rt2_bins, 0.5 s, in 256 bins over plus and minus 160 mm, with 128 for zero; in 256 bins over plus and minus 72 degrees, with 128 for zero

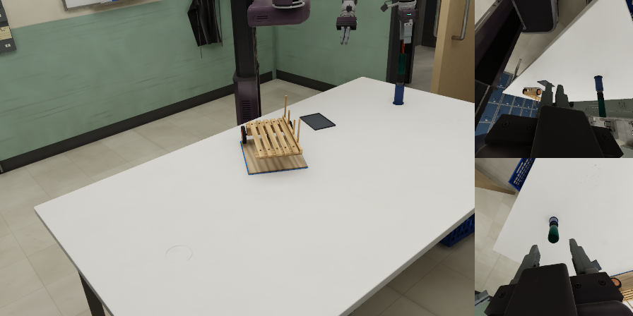R 545 -130 291, 4 -1 -100, 1 -100 1, 60. L 328 197 209, -16 -63 -76, 97 -26 0, 10. Base. Camera 81 -2105 794, -13 87 -47, 99 10 -8

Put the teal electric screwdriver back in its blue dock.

1 128 128 128 128 128 128 91 128 128 128 128 128 128 228 128 128 128
